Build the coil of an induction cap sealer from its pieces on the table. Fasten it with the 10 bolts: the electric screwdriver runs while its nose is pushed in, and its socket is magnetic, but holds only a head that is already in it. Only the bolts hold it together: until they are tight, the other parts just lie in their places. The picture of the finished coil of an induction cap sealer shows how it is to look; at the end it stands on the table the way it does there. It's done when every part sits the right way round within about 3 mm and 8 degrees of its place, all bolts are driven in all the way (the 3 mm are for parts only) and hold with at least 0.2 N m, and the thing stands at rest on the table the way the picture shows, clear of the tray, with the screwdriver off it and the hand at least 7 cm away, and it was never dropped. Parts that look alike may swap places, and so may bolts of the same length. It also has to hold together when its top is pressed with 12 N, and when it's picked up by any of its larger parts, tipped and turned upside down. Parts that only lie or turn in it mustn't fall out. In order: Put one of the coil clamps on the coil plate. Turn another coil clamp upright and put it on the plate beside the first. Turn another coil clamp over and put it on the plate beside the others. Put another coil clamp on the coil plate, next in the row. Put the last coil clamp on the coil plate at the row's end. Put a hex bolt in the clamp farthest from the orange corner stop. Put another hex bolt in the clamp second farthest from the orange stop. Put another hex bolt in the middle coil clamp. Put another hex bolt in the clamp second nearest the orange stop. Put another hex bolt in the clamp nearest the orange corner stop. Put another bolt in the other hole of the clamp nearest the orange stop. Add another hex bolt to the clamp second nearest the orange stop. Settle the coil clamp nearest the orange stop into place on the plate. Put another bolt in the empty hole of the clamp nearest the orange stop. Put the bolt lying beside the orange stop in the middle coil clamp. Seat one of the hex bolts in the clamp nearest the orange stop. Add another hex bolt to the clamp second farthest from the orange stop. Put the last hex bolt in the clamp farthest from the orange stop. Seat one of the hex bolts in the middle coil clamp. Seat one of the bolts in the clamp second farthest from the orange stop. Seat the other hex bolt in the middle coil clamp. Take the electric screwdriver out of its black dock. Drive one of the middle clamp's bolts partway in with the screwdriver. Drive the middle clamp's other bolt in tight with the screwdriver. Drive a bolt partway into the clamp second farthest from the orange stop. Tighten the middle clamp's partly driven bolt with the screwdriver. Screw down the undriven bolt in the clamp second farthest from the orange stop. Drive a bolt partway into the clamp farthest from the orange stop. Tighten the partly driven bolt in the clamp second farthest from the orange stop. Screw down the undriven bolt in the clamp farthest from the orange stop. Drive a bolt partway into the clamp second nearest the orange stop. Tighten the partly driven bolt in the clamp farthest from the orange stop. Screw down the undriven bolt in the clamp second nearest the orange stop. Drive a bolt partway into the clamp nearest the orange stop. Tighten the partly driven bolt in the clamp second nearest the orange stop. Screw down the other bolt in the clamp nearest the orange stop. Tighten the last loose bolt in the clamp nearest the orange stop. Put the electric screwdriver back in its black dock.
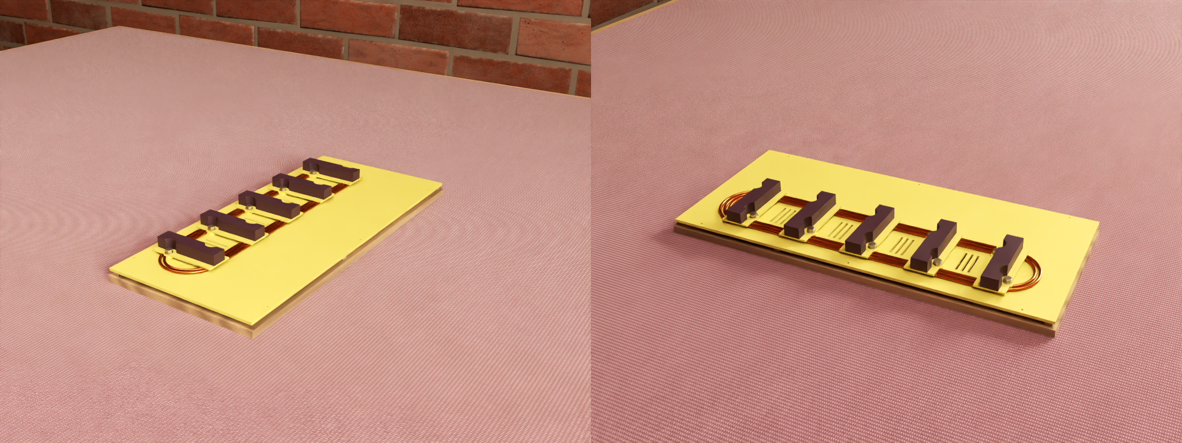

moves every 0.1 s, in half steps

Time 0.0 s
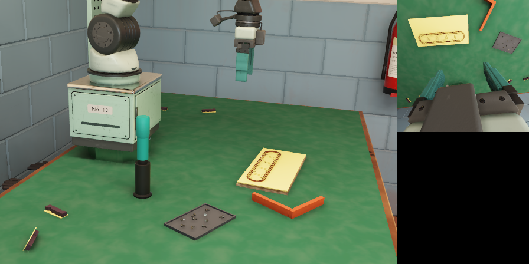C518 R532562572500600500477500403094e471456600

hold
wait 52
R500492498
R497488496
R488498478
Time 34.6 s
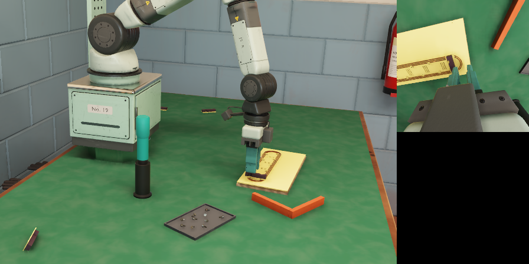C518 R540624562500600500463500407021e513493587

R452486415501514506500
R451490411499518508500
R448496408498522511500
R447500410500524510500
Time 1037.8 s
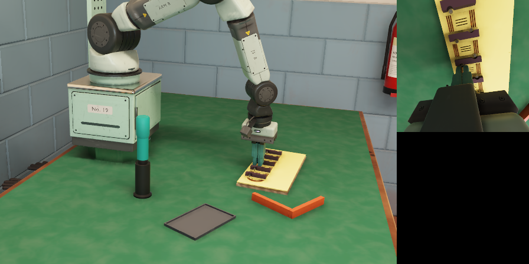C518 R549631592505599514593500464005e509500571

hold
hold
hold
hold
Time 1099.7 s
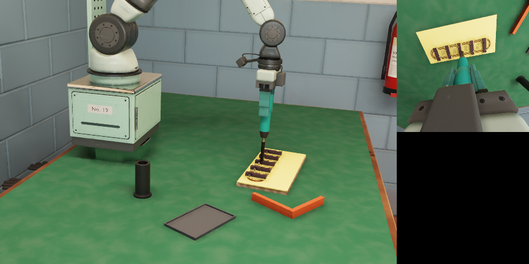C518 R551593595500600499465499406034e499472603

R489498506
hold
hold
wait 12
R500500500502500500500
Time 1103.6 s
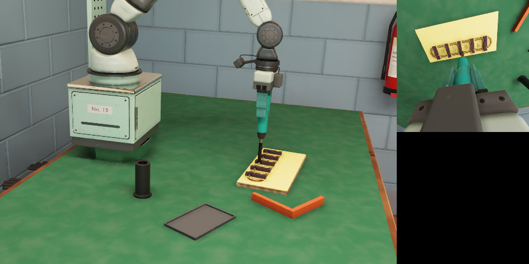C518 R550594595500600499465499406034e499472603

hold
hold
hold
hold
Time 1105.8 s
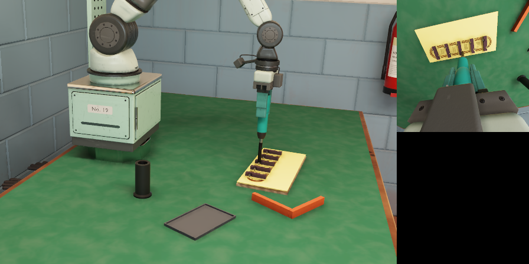C518 R550594596500600499465499407034e499472604

hold
hold
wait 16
R500500500
R500502500
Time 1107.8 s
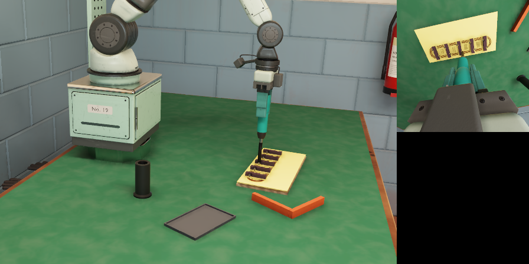C518 R550594596499600498465498407034e499472604

hold
R500500500
R500500500
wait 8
R500500500
R500502500
R500506500
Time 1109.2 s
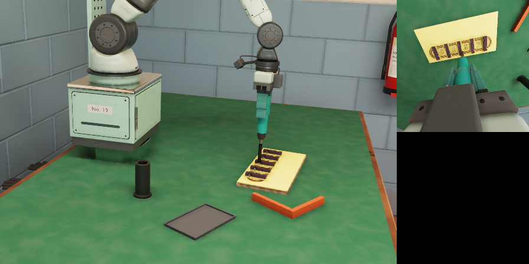C518 R550595596499600498465498407034e499472604

hold
R500506500
hold
R500506500
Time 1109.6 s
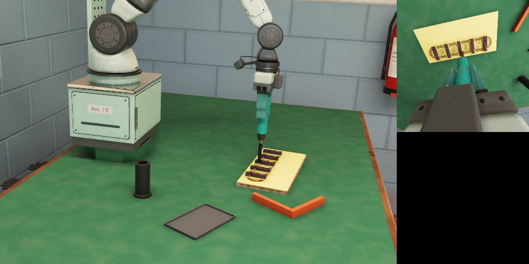C518 R550595596499600498465498407034e500473604

R500506500
R498506500
hold
hold
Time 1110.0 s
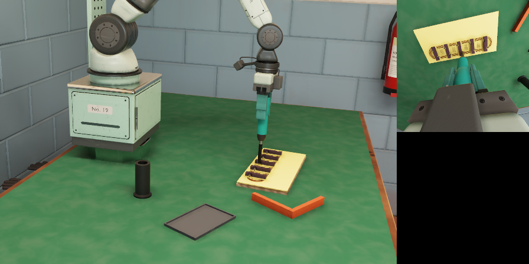C518 R550596596499600498465498407034e500473604

R500506500
hold
R500506500
R498508500
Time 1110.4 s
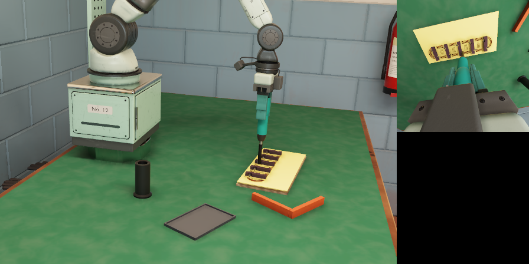C518 R550596596499600498465498407034e500473604

hold
R500504500
R500500500
R498496500
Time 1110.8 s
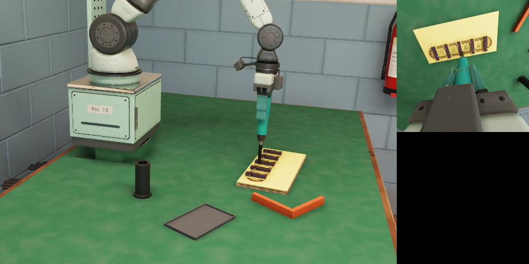C518 R550596596499600498465498407034e500473604

hold
hold
hold
hold
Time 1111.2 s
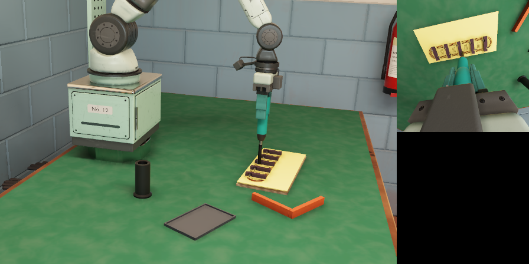C518 R550596596500600498465498407034e500473604

Re504502509
hold
hold
hold
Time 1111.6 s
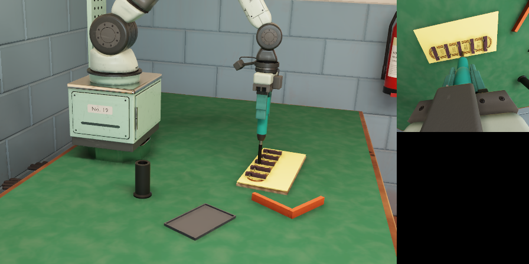C518 R550596596500600498465498407034e500473605

hold
hold
hold
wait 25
R500500498502500500500
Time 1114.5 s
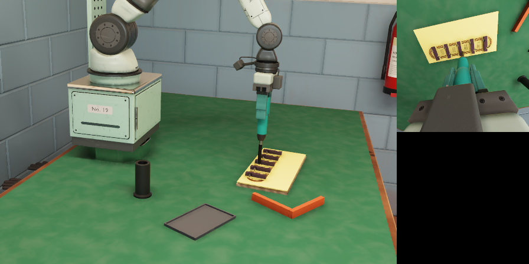C518 R550596596500600498465498407034e500473605

R499500494506500499500
R496500491507500497500
R496500489507500497500
R495500487509500496500
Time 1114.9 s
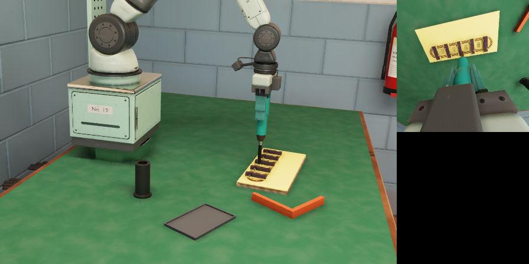C518 R549596593502600504465504407034e499472601

R493502485511500496500
R493502483513500495500
R492504481515500495500
R492504479515500495500
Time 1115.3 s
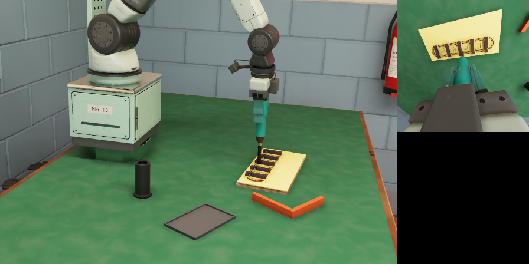C518 R547596589506599515465516408034e496473591

R492506479515500495500
R492506479515500495500
R490506479515500495500
R490508479515500495500
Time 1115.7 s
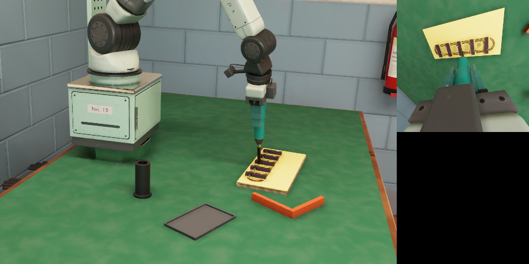C518 R545597585511596527466530411034e492475578

R492508479513500495500
R492508481513500495500
R492506481513500495500
R495504483511500496500
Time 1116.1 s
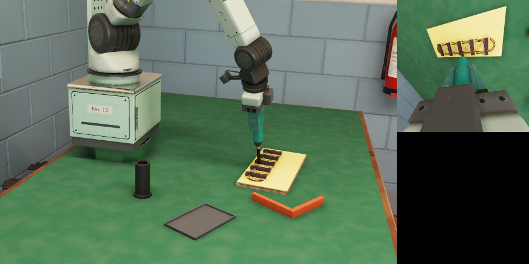C518 R544598581515591538468541415034e487479567

R495502487508500499500
R496500491506500499500
R497498494504500499500
hold
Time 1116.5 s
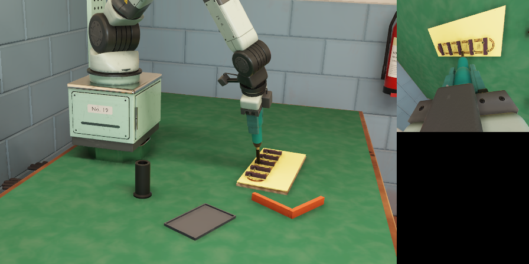C518 R543598579516589542468545416034e485481562

R500494498502500500500
R501488496
R501482496500500500500
R507478503492500501500
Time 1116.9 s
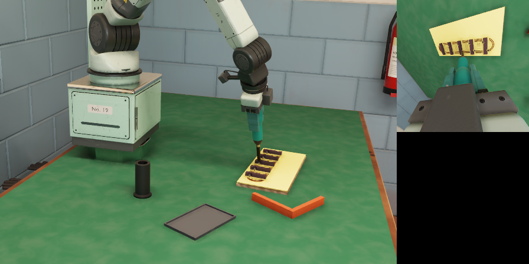C518 R543596579516590541468544416034e484480563

R521474514483500505500
R534474528475500509500
R541478535472500511500
R543484537470500512500
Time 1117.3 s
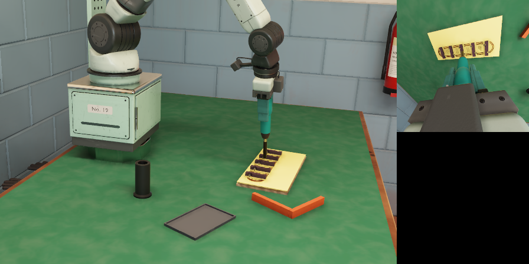C518 R551591585509597524466525410034e491474579

R542488539469500510500
R542492541471500509500
R540500537473500509500
R532506529481500508500
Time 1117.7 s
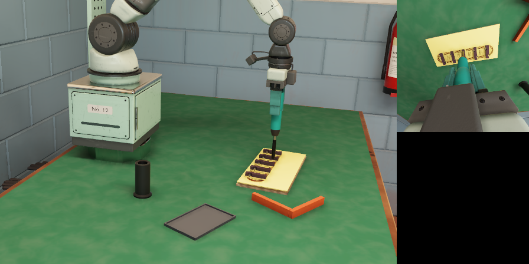C518 R560591593501600503465503406034e500474598

R518508519489500504500
R505508503
hold
R500500500
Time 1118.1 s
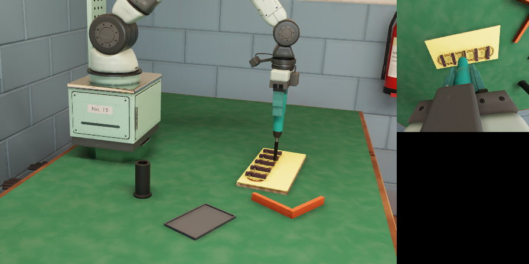C518 R561592594500600500464500407034e503476602

hold
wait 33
R498498502
R493498507
R490498512
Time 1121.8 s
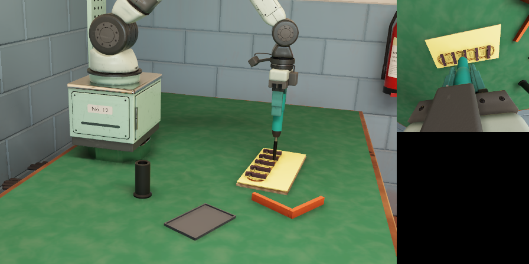C518 R560592595501600500465500407034e503476603

R488498512
R490500510
R495504505
R498508502
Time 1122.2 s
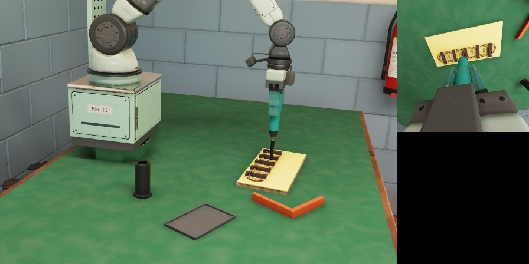C518 R559593597501600500464500407034e502475604

R500508500
R500504500
hold
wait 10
R500500500
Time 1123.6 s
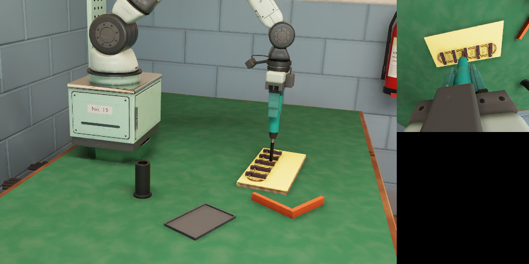C518 R559594597501600500465500407034e503476603

hold
R500500500
hold
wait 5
R500500500
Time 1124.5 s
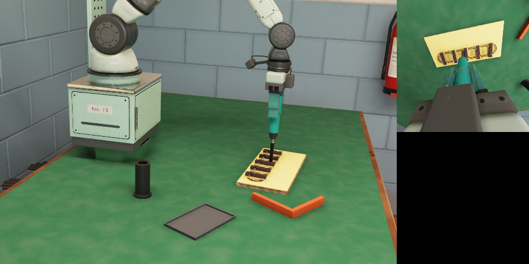C518 R559594597501600500465500407034e503476603

hold
hold
hold
hold
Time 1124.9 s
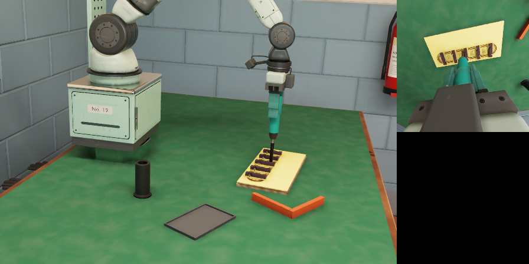C518 R559595597501600500465500407034e503476603

hold
hold
hold
R500500502
hold
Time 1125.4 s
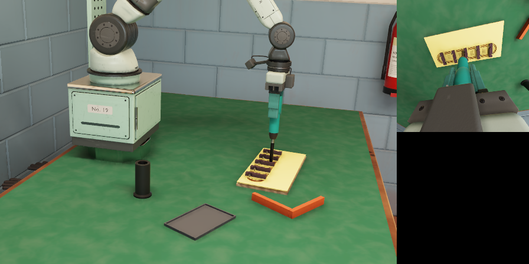C518 R559595597501600500464500407034e503476604

hold
hold
hold
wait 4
R500500502
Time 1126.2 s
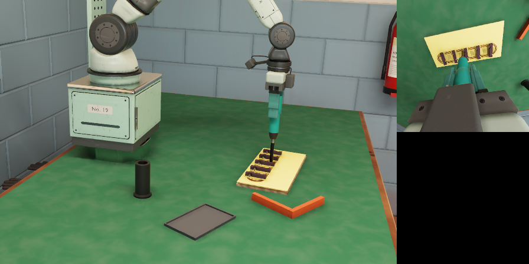C518 R559595597501600500464500407034e503476604

hold
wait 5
R500498500
R500496500
R500494500
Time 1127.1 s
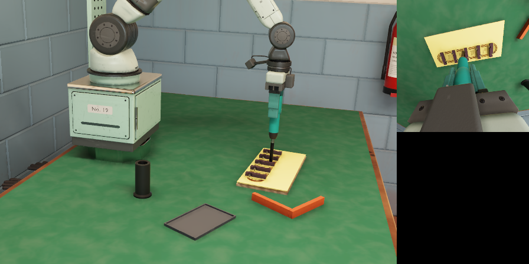C518 R559594598500600500465500407034e503476604

R500492500
R500492500
hold
R500496500
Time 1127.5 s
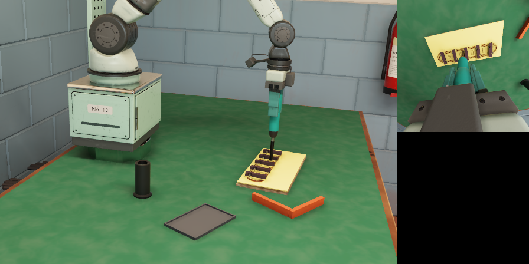C518 R559593598500600500464500407034e503475604

R500494500
hold
R500496500
R500496500
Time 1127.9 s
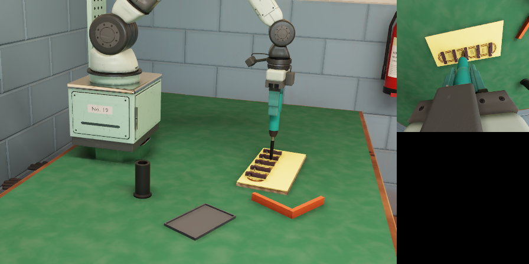C518 R559593598500600500465500407034e502475604

hold
hold
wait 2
Re502500510
hold
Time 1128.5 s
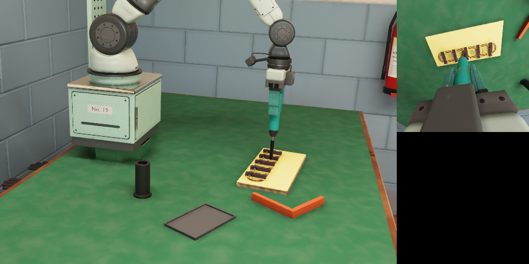C518 R559593598500600500465500406034e502475605

R502498498
R507498493
R510498488
R512498486
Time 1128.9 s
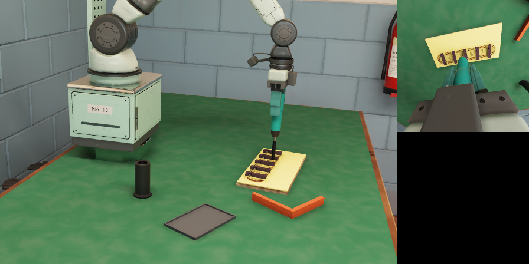C518 R560592596500600500465500406034e503476604

R510498488
hold
hold
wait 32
R496498503
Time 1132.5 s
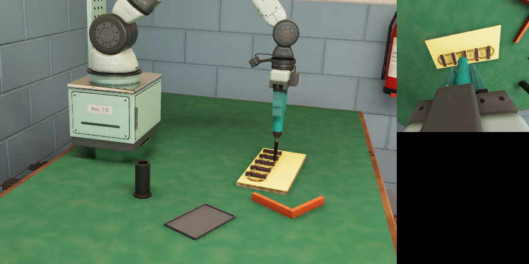C518 R561593595500600500465500407034e504476604

R491498506
R489498508
R487498508
R491498506
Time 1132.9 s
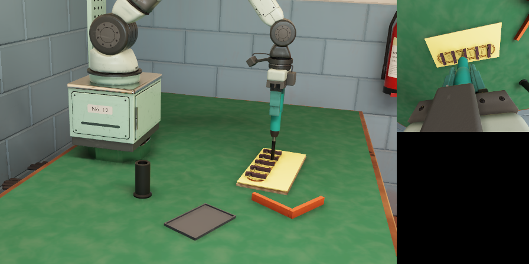C518 R559592596501600500464500407034e502475604

hold
hold
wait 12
R502500500500500502500
hold
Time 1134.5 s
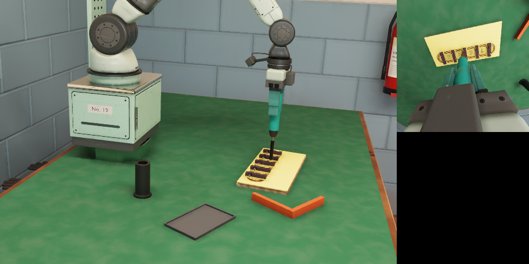C518 R559593596500600500465500407034e503475604

R500502500
R500504500
R500504500
R500502500
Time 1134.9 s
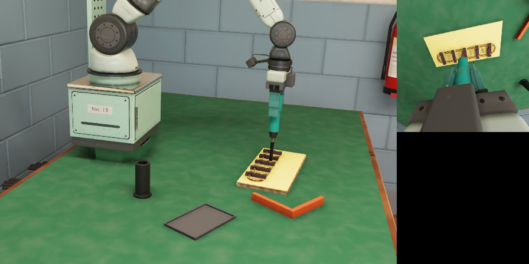C518 R559594596500600500465500407034e503476604

hold
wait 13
R500500500
R500502500
R500502500
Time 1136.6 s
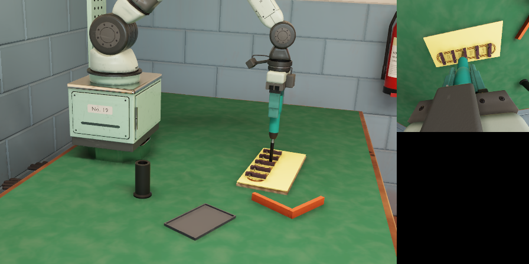C518 R559594596500600500465500407034e503476604

hold
R500500500
hold
R500500500
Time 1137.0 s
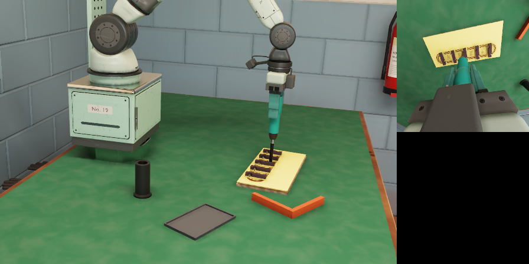C518 R559595596500600500465500407034e504476604

hold
hold
hold
hold
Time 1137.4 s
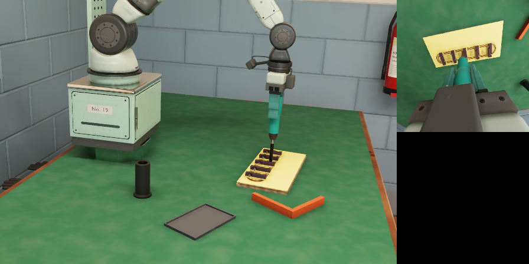C518 R559595596500600500465500407034e504476604

hold
hold
hold
R500500500
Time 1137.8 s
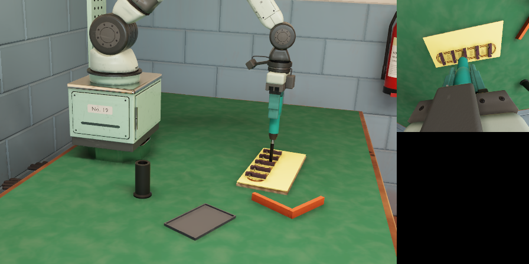C518 R559595596500600500465500407034e504476604

R500502500
R500506500
R500508500
R500510500
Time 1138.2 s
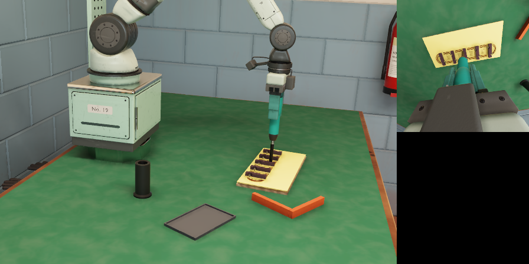C518 R559595596499600500464500407034e504477604

hold
hold
hold
R500508502
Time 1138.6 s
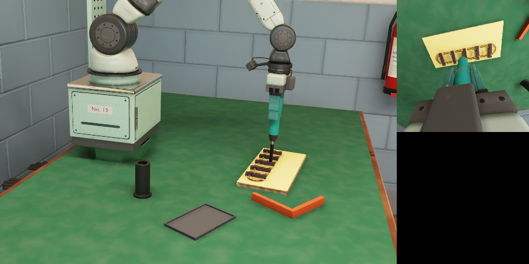C518 R559596596499600500464500407034e504477604

hold
hold
hold
R500508500
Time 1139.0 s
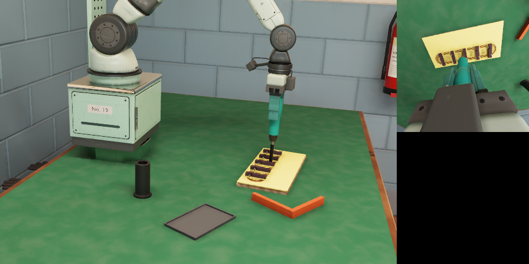C518 R559596596499600500464499407034e505477604

hold
hold
hold
R500508502
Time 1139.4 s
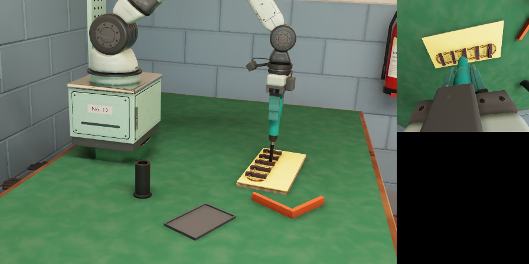C518 R559596596499600500465500407034e505477604

hold
hold
R500508500
hold
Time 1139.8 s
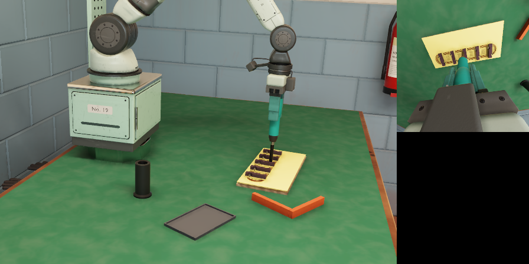C518 R559596596499600500465500407034e505477604

hold
hold
R500508500
hold
